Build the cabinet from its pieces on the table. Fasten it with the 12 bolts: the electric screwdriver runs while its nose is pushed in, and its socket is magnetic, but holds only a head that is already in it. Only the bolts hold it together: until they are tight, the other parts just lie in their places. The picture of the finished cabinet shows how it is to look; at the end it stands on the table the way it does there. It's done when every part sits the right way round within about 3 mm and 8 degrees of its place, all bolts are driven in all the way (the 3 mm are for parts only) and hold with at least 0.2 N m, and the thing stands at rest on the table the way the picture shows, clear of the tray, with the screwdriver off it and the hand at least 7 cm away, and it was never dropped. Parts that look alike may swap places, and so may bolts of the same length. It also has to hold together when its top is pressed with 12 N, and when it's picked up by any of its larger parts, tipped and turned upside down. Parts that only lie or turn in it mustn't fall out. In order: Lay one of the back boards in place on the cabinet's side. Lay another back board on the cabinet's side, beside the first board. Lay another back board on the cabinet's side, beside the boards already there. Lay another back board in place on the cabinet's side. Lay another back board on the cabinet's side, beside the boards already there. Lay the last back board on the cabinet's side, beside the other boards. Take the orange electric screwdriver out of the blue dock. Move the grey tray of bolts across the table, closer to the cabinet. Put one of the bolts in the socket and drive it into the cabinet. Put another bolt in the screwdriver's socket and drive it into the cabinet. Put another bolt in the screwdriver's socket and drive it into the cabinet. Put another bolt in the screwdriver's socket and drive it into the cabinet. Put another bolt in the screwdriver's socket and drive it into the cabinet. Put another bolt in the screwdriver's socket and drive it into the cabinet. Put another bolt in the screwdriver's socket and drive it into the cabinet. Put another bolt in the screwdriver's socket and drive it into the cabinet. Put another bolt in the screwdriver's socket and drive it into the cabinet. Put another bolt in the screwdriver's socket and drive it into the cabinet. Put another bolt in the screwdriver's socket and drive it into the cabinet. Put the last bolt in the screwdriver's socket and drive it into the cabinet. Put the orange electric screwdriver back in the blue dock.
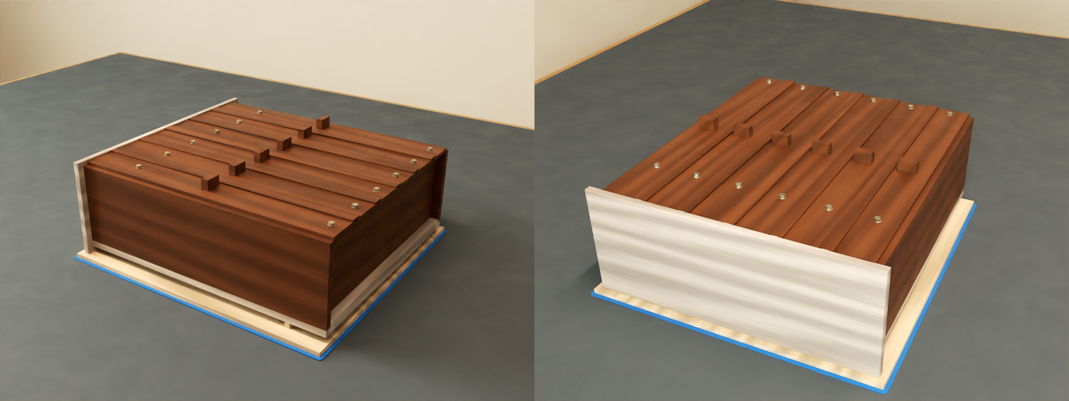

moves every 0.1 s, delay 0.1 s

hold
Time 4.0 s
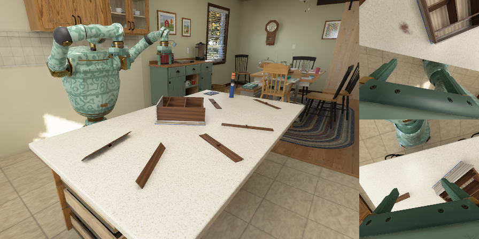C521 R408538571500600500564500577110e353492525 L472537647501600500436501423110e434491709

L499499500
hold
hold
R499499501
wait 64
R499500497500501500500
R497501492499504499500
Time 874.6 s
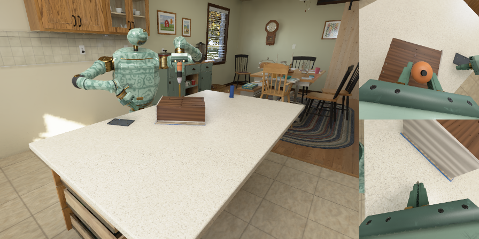C521 R432603577565571527564467430002e330564592 L493545587495586448400501510035e536526669

R529487528530518483500 L443500501499519500500
R526486525529515485500 L444499501499518500500
R521485520527512487500 L445499502500518500500
R515488514521509490500 L444498502500519501500
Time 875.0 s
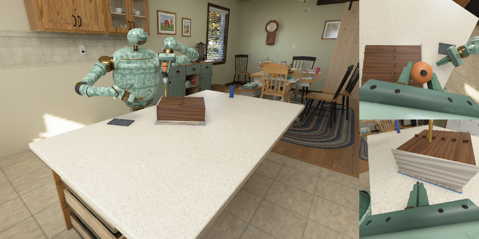C521 R443597587585541533540491409002e330576598 L469546587482585451407501537035e529526659

R508491508513505493500 L444498501500519501500
R503495505507502496500 L451501501500517500500
R501498503503501498500 L460505502500516500500
L473507502500512501500
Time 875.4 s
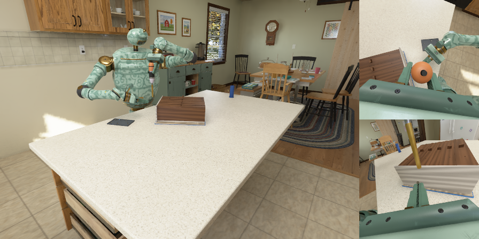C521 R445595589589531534535500406002e330580600 L448547588470586458420501560035e521526649

L486507502500508501500
L495505502499504500500
R500499500
L500499501500500500500
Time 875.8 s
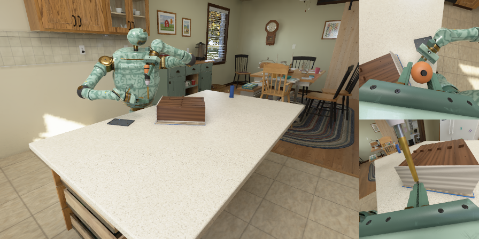C521 R445595589589531534535500406002e330580600 L444549588466585460425501566035e519529647

hold
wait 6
R500499501500500500504
R500498502
R501496503
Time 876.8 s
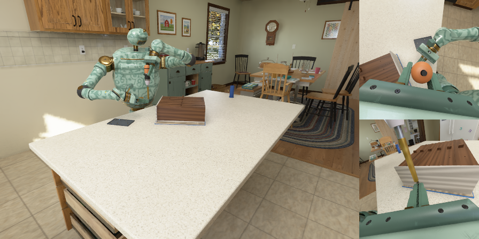C521 R445595589589531534535500406002e330580600 L444550588466585460425501566035e519529647

R501496502
R500496502
hold
R499498501
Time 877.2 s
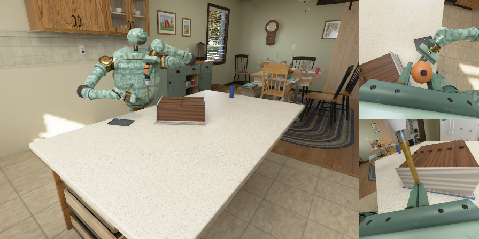C521 R445594590589531534535500406002e330580600 L444549588466585461425501566035e519529647

R498498500
hold
R498499500
R497499501
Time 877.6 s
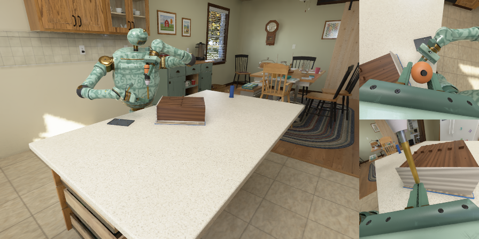C521 R445593589589531534535500406002e330580600 L444549588466585460425501566035e519529647

R498499500500500499500
R500498499501500497500
R501498499502500494500
R501498501504500491500
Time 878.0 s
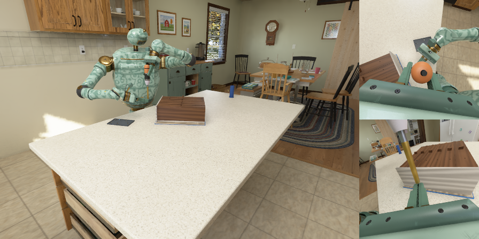C521 R445593589590528534535500407002e330582601 L444549588465585460425500566035e520529647

R502498502504501490500
R502498502503501492500
R502497501502500495500
R501494501
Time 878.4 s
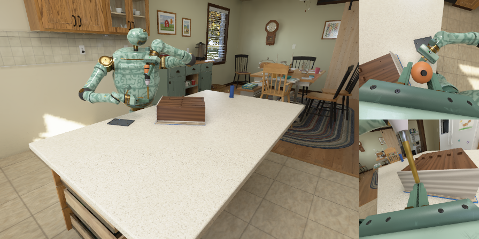C521 R445593590593515534535500406002e331587605 L444549588466585460425501566035e519529647

R501492501
R501493502500500499500
R501494501
R501495501
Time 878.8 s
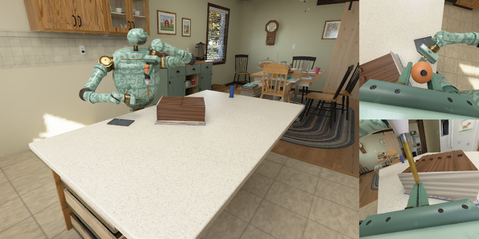C521 R446592590593515535535500406002e331586605 L444549588467585460425501566035e519528647

hold
hold
R499499501
R499500501
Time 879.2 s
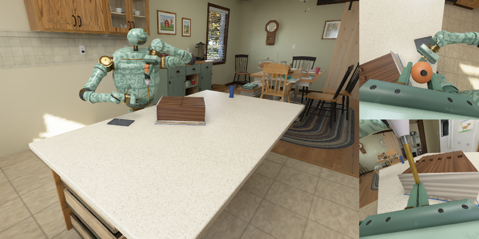C521 R446591590593515535535500406002e331586605 L444549588467586460425501566035e519528647

R499501501
R499501500
R499501500
hold
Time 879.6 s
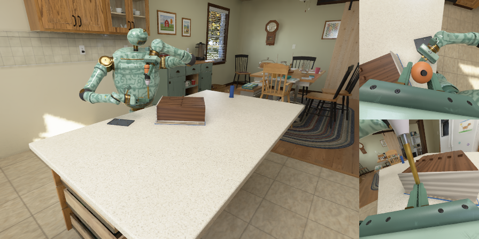C521 R446592590593514535535500406001e331587605 L444549588466585460425501566035e519529647

hold
hold
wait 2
R500501501
hold
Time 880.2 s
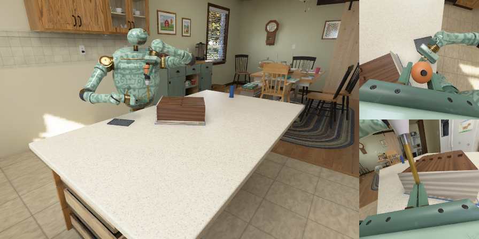C521 R446593590593514535535500406001e331587605 L444549588466585460425501566035e519529647

R500501501
hold
hold
hold
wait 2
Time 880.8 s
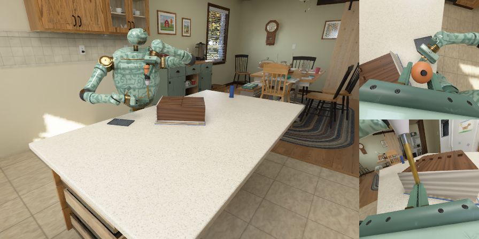C521 R446593590593514535535500406001e331587605 L444550588467586461425501566035e519529647

hold
hold
hold
hold
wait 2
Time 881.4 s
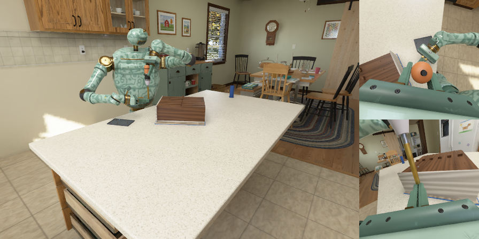C521 R446593590593514535535500406001e331587605 L444550588467586461425501566035e519529647

hold
hold
hold
R500500501500500500514
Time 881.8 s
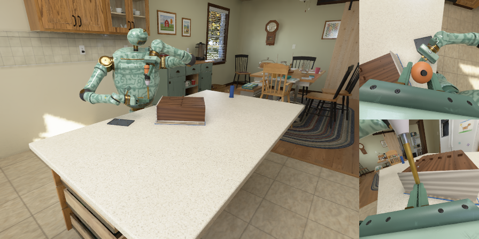C521 R446593590593514535535500406001e331587605 L444550588467586461425501566035e519529647

R500500501500500500513
hold
hold
R499500500 L500498501
R497501499 L502494501499496500500
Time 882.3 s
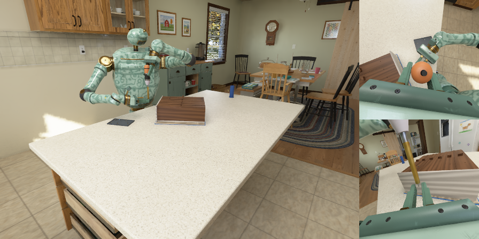C521 R446593590593514535535500406014e331587605 L444550588466585460425501566035e519529647

R494502498502501502500 L507489502499491499500
R491503496507502507500 L517485504498483498500
R489504494513503512500 L527485505498475497500
R489505491520506518500 L540489504497468495500
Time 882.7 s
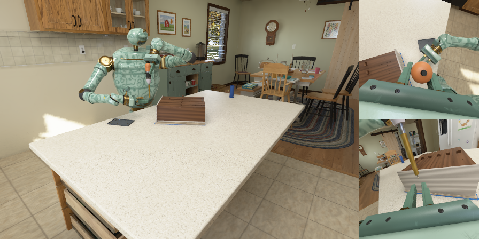C521 R443595588592517534533510406014e329585604 L449545589476585453414503550035e522521651

R490506490526508523503 L548493503497465494500
R490506489528511525500 L548498503498467495500
R490506489529513526497 L542503503499471496500
R490506489529515526500 L529507502499479496500
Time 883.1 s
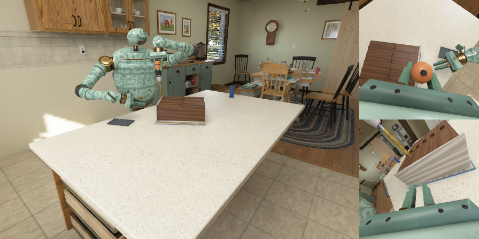C521 R438598584588535532510553416017e326575599 L469544590507584446401511504035e525512659

R489506489528517526500 L517508501499488497500e501501500
R489506489527519526500 L507508501500495499500
R490505489526521526500 L502505501
R490506489526522525500 L500503501
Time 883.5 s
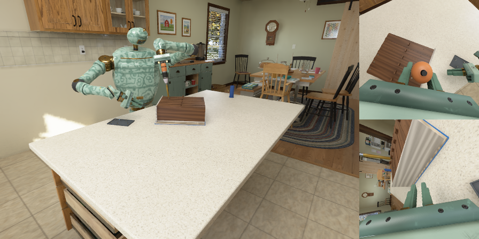C521 R434600579579554529466578448013e326565595 L475548590518583447402514487035e525513659

R489505488524524524500
R488504489523526524500
R489504490521527523500
R489505489520529523500
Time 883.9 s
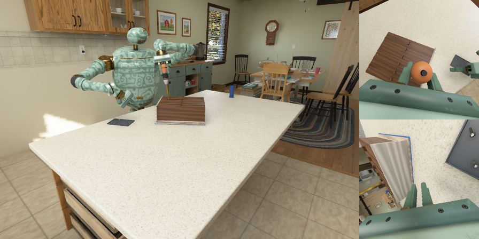C521 R429603573567570524428570497013e328558592 L475548590518583447402514488035e525513659

R489505489518529522500
R488504489517531522500
R488504490516532521500
R489504489514534520500
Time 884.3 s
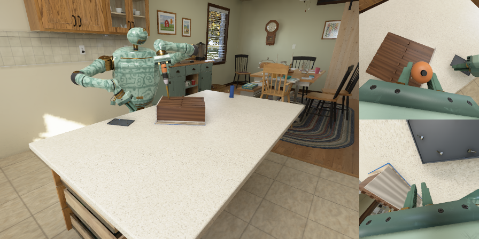C521 R424605568552584519421538547013e331552589 L475548590518583447402514488035e525513659

R489505489512535520500
R488505489510536520500
R488504489509537519500
R489503489507537517500
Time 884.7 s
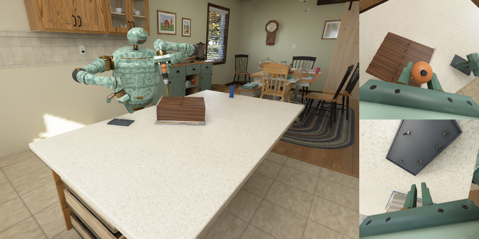C521 R419608564534593512451506587013e336548587 L475548590518583447402514488035e525513659

R489504491505537517500
R491506493503538516500
R493509495501537515500
R495510497499535513500
